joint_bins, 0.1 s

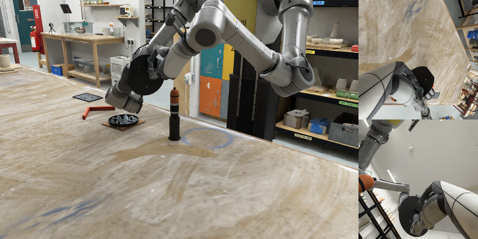R joints 34 27 -57 71 13 65 21, 623 -2 241, 34 94 1, -24 7 97, 13, tips 16 30 122, 18 72 123, 7 47 80, -11 44 71. L joints 39 27 -12 100 86 -91 116, 640 56 317, -24 -97 -1, -30 7 95, 4, tips 17 -37 122, 19 -66 124, 7 -47 72, -11 -45 64. Torso joints 782. Base. Camera 1236 718 457, -69 -63 -35, -68 73 1

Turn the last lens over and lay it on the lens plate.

128 128 128 129 128 127 128 33 128 128 128 128 128 128 128 128 128 128 128 128 128 128 128 128 128 128 128 0 128 128 128 128 128 128 128 128 128 128 128 128 128 128 128 128
